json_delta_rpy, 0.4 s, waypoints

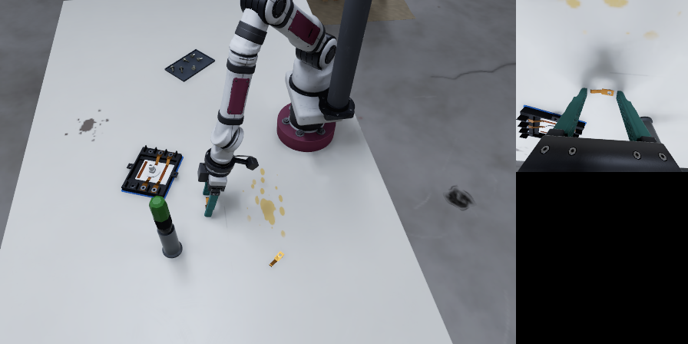R 307 223 775, 26 1 -97, 1 100 1, 56. Camera 275 837 1661, -10 -61 -78, -99 15 1

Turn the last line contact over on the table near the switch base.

{"arm": {"position": {"x": 0.0, "y": 0.0, "z": 4.1}, "rotation": {"roll": 0.0, "pitch": 0.0, "yaw": -0.3}, "grip": 0.74}}
